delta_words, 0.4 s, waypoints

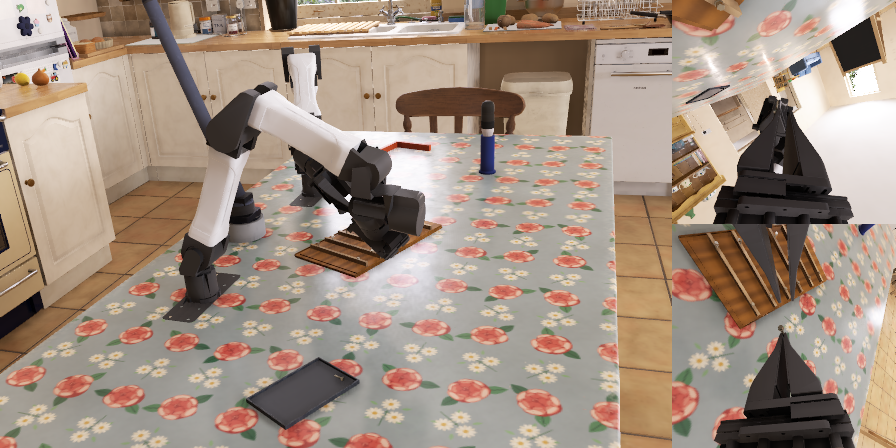R 33 509 1213, 22 67 71, 75 -58 32, 2. L 18 501 1269, 52 33 -79, 78 -56 28, 12. Camera 1389, -3 38 92, 100 7 0

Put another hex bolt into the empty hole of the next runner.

R right 4 up 5 away 24 tipaway 4 tipleft 3 close 1 L right 0
